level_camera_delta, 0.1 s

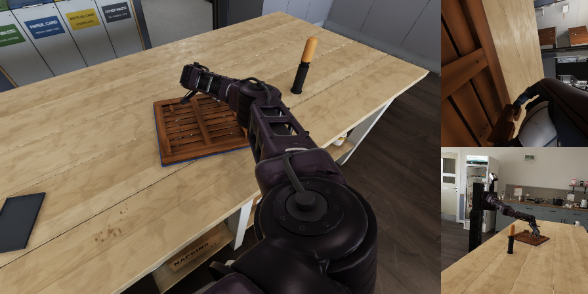R -18 495 677, 59 79 18, -29 0 96, 38, tips 13 5 104, 13 74 106, 6 38 53, -8 36 47, -18 35 42. Base. Head -51 50. Camera 1299, 0 77 64, 100 0 0

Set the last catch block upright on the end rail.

R500504499500500499485t500514500i500485499m500500500r500500500l501500500 B500500500
